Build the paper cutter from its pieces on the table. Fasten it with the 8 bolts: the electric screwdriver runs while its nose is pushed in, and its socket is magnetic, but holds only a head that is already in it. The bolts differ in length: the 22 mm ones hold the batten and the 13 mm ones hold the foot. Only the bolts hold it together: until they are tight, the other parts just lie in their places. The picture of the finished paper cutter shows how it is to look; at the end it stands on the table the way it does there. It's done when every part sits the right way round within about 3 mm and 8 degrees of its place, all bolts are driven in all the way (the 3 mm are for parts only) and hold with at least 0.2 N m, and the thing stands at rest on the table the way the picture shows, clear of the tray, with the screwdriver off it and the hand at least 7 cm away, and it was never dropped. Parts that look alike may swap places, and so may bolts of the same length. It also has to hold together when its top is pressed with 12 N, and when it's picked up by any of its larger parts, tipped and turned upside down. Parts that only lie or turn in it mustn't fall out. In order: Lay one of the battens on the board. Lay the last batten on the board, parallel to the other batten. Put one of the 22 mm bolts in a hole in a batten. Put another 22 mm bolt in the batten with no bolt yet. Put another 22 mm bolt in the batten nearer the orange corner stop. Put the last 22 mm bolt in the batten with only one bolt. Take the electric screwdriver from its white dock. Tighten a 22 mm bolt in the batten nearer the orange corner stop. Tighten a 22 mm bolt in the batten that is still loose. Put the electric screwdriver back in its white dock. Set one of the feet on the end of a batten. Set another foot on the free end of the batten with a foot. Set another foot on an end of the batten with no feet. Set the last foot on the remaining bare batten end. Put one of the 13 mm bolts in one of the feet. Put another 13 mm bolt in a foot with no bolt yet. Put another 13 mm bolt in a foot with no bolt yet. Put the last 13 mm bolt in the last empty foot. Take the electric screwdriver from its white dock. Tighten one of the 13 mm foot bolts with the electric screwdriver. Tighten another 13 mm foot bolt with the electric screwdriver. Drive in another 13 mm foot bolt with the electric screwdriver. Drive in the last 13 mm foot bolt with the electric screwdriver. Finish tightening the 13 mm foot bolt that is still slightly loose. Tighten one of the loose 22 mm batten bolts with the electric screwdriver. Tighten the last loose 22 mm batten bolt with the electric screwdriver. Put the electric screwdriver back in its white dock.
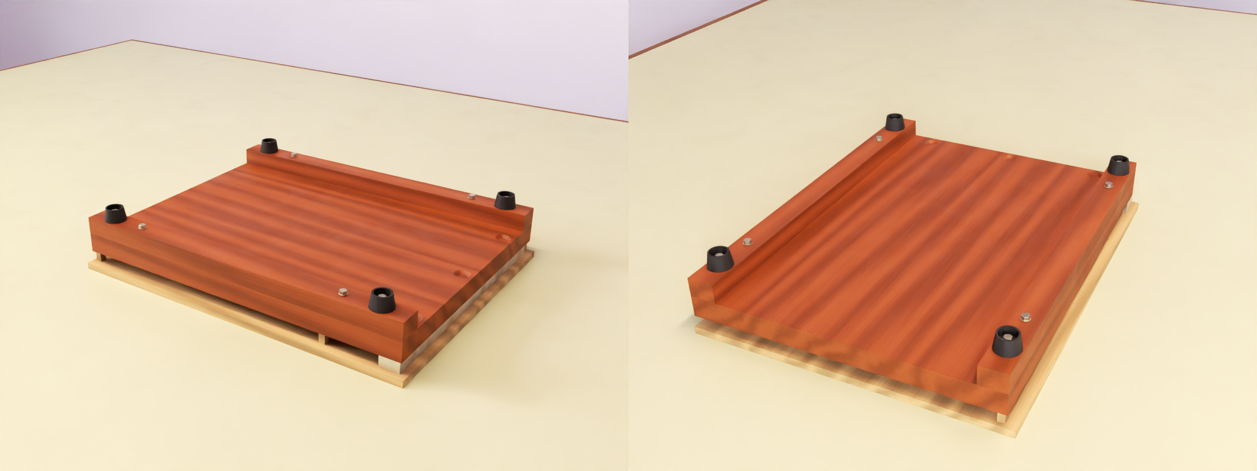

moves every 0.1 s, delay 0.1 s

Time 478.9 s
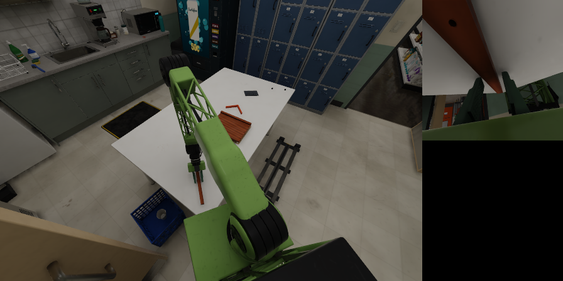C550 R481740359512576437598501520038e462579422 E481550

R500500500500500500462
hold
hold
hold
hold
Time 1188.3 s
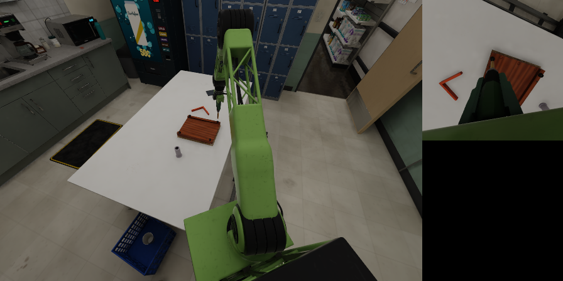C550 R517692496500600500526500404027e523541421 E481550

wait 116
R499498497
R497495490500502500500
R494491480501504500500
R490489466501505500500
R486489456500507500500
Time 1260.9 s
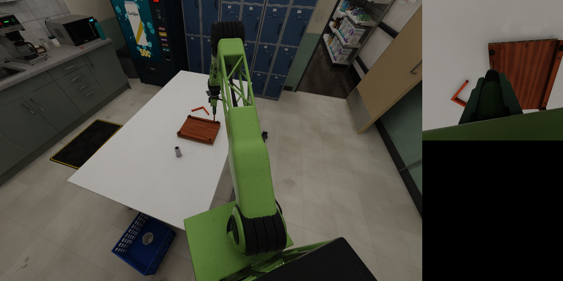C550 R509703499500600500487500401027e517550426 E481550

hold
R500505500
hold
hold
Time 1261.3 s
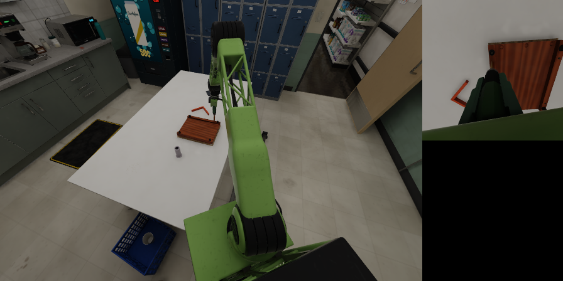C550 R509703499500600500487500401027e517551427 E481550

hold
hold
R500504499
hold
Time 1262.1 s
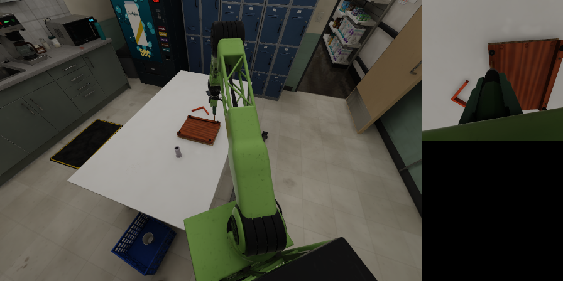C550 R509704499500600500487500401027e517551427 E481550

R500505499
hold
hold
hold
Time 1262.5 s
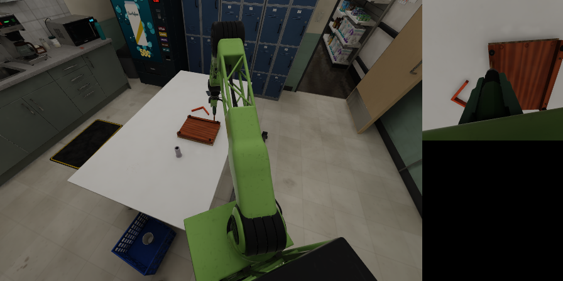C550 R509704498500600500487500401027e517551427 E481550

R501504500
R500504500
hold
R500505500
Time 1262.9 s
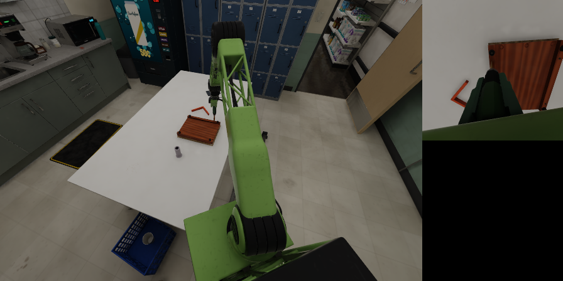C550 R509704499500600500487500401027e517551427 E481550

R500505500
hold
R500504500
hold
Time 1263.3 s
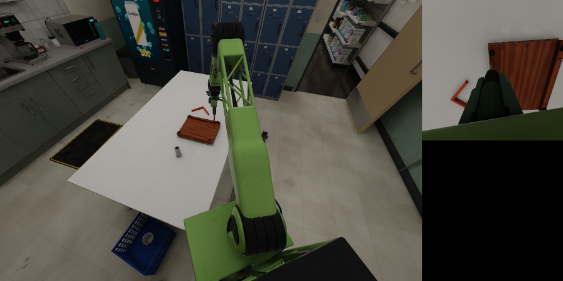C550 R509704499500600500487500401027e517551427 E481550

hold
hold
hold
hold
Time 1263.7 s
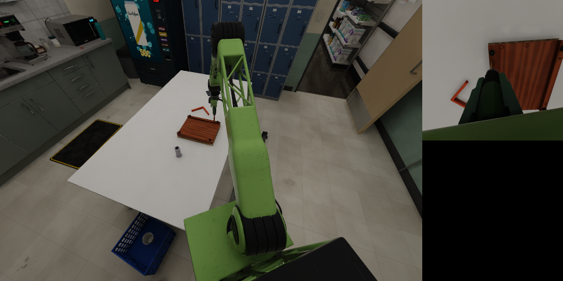C550 R509704499500600500487500401027e517551427 E481550

R500505499
hold
hold
R500505500
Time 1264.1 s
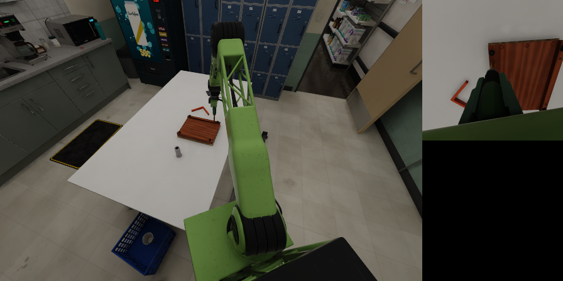C550 R509704499500600500487500401027e517551427 E481550

R501505500
R501504500
hold
hold
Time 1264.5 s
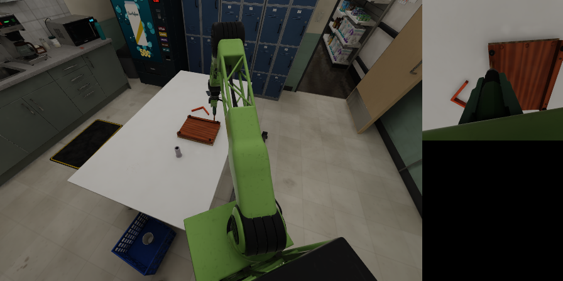C550 R509704499500600500488500401027e518551427 E481550

hold
hold
hold
hold
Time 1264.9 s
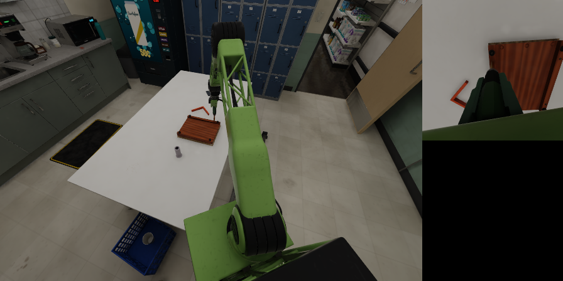C550 R509704499500600500487500401027e518551427 E481550

hold
hold
hold
hold
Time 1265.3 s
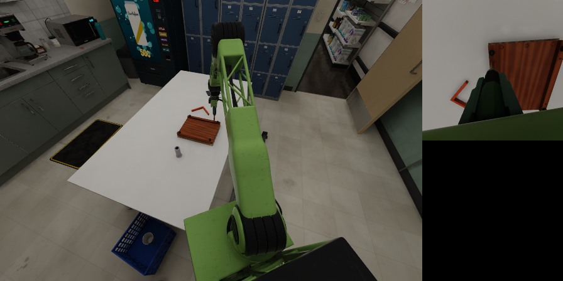C550 R509704499500600500487500401027e518551427 E481550

hold
hold
hold
hold
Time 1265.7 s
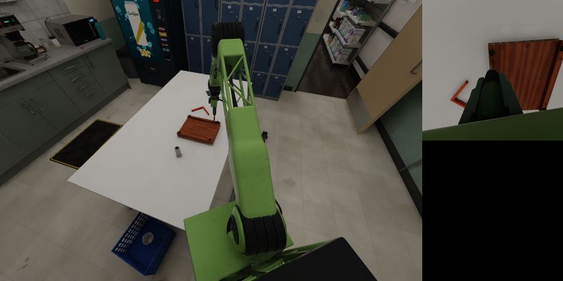C550 R509704499500600500487500401027e518551427 E481550

R500501500
R499498500
R499496499
R500493499
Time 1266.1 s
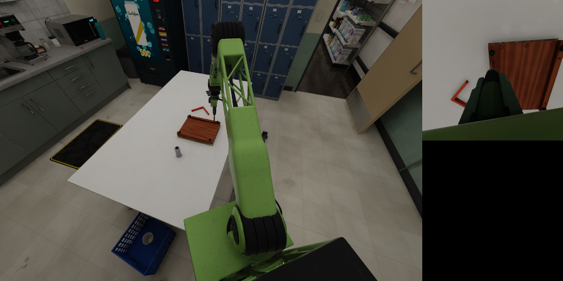C550 R509703498501600500487500401027e517550426 E481550

R500485500
R500479500
R500481500
R500484500
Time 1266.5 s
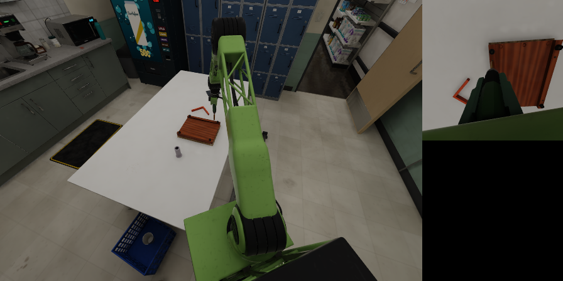C550 R509697498500600500487500401027e518545424 E481550

R500490501
hold
R500500500
hold
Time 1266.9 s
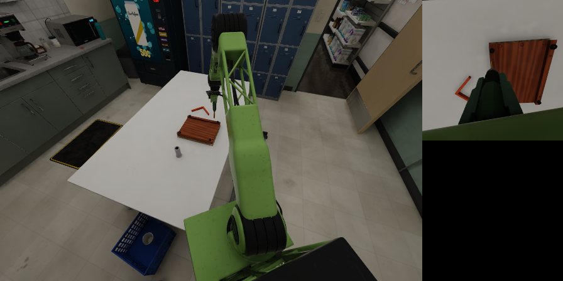C550 R509694498500600500487500401027e518544422 E481550

hold
hold
hold
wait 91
R499498498
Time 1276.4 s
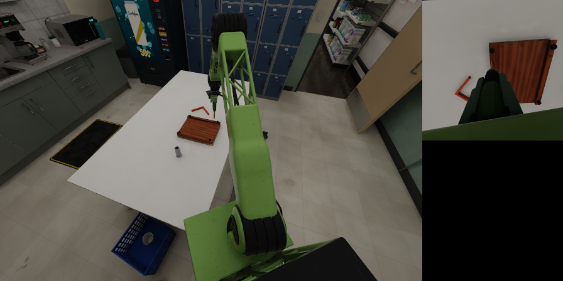C550 R509694498500600500487500401027e518544423 E481550

R494495493500499500500
R488491485500498500500
R480487474500496500500
R474484466500495500500
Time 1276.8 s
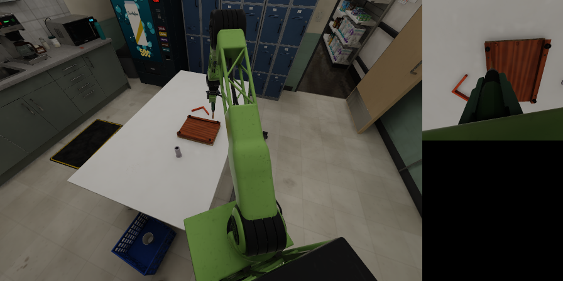C550 R503691492500600500491500400027e514538418 E481550

R470482462500494500500
R467483462499493500500
R467486462499493500500
R467488462500494500500
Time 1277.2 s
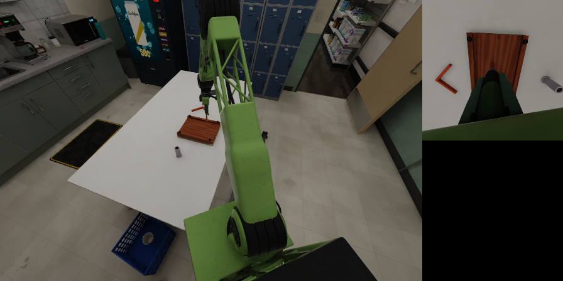C550 R489684475500600500501500400027e505527409 E481550

R467488462500493500500
R468488462499493500500
R469490462499493500500
R469493462500492501500
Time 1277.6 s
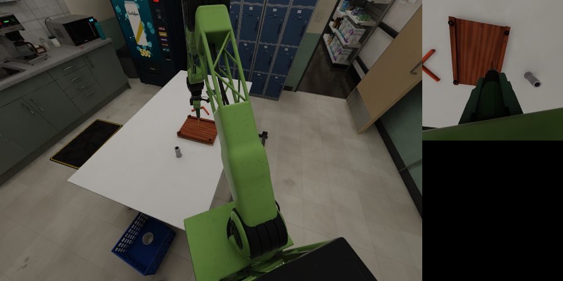C550 R475679458500600500511500401027e494519398 E481550

R467494462500492501500
R467496461499492500500
R466500460499491500500
R465503460500491500500
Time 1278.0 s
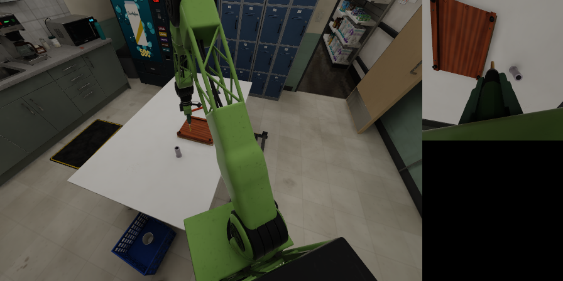C550 R460678441500600500525500403027e483514389 E481550

R465504461500491500500
R466506462500491500500
R469508463499492500500
R473510467499493500500
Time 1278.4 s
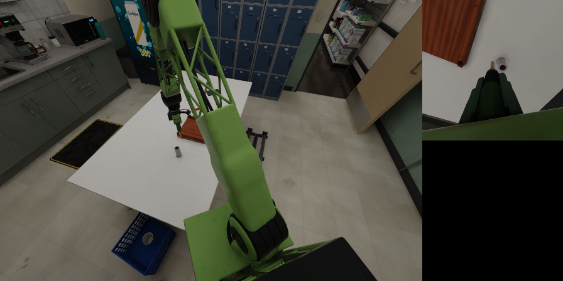C550 R445681424500600500537500407027e470513382 E481550

R481513477499494500500
R489515487
R496513494500499500500
R500509498
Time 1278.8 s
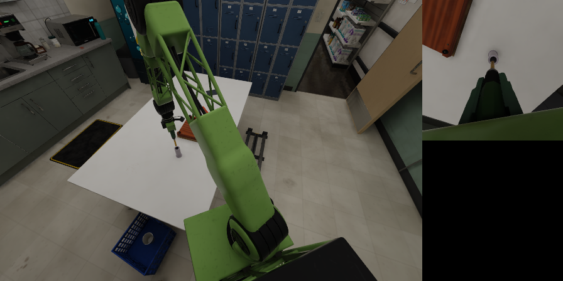C550 R439688417501600500543500410027e463517381 E481550

R501505500
R501503500
hold
hold
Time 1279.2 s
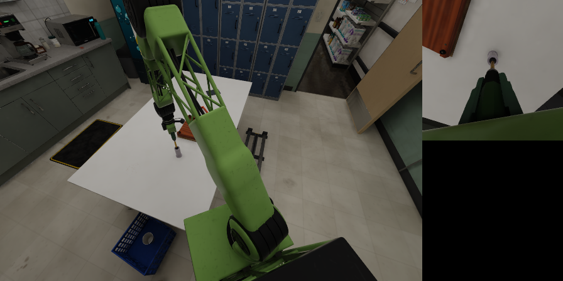C550 R439689417500600500543500410027e463518382 E481550

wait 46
R501501500
R501503500
R500507500
R500512499
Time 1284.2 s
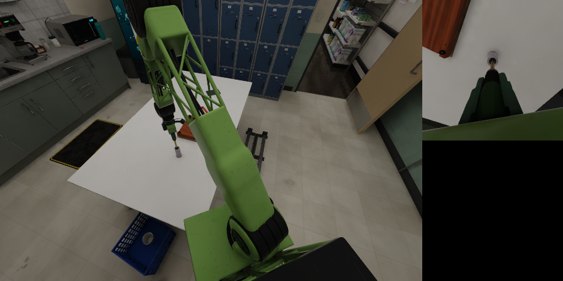C550 R439691417500600500543499410027e462520383 E481550

R501518498
R501522498
R501525499
R502527500
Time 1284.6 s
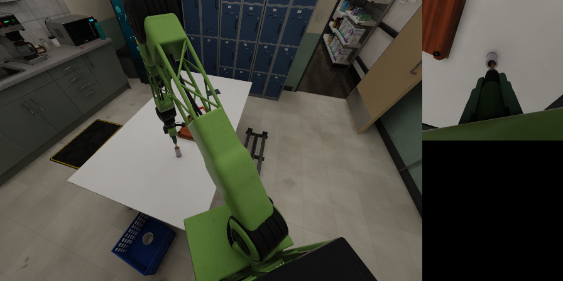C550 R440701416501600500543499410027e459527388 E481550

R502526500
R501522501
R500517501
R499511500
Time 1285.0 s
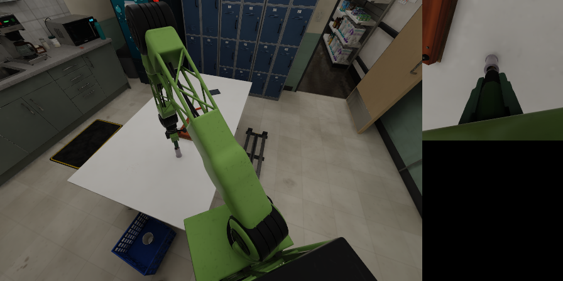C550 R440710416500600500543500410027e455536393 E481550

R498507500
R499504500
R500502500
R500500500
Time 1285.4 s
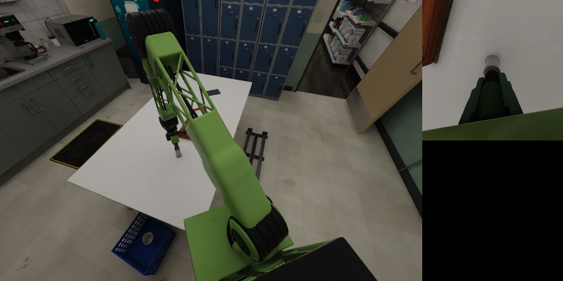C550 R440714416500600500543500410027e454538394 E481550

hold
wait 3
R500500500500500500521
hold
hold
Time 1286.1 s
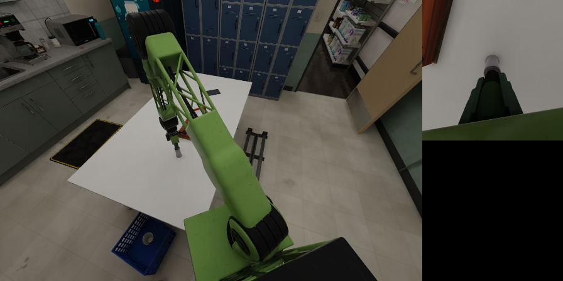C550 R440714416500600500543500410036e454538394 E481550

hold
hold
R500497500
R500492500
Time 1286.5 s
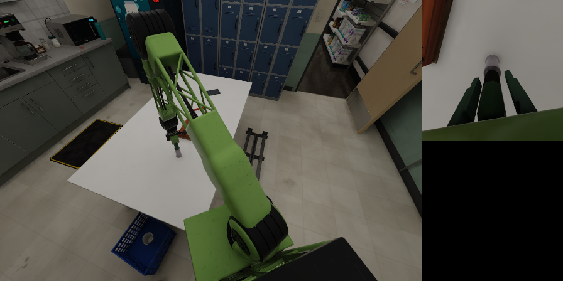C550 R440713416500600500543500410048e455537394 E481550

R500483500
R501474501
R501467501
R500464500
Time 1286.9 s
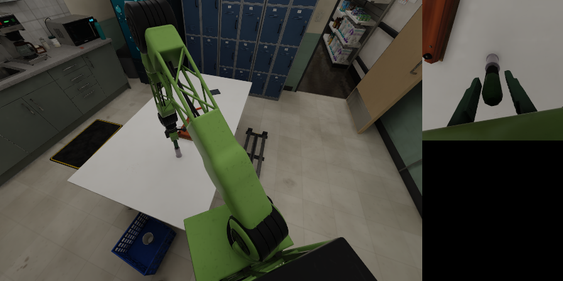C550 R440702417500600500543500410048e458528389 E481550

R500464499
R501466499
R501473500
R500483500
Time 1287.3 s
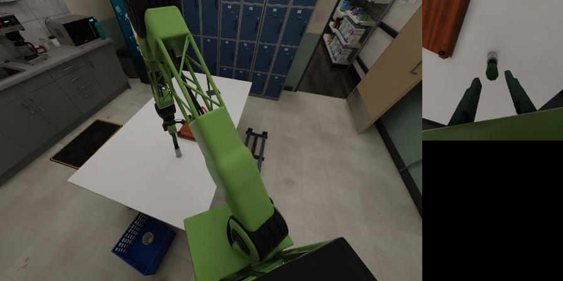C550 R440688416500600500543500410048e464517381 E481550

R499491500
hold
hold
hold
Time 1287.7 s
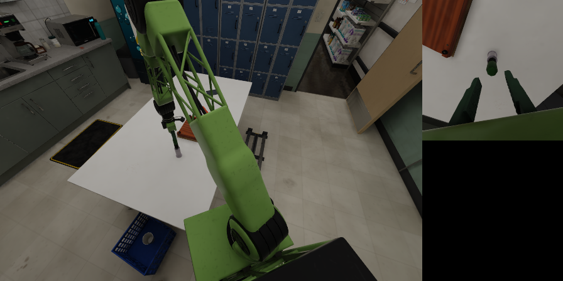C550 R440686416500600500543500410048e464515380 E481550

hold
hold
hold
hold
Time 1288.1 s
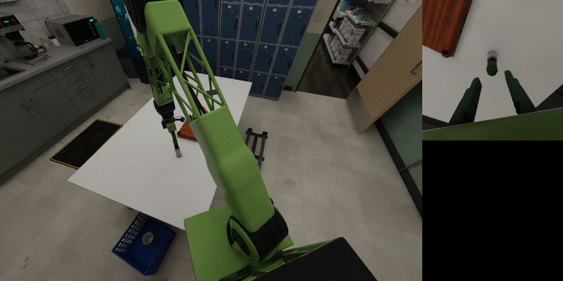C550 R440686416500600500543500410048e464515380 E481550

hold
hold
hold
hold
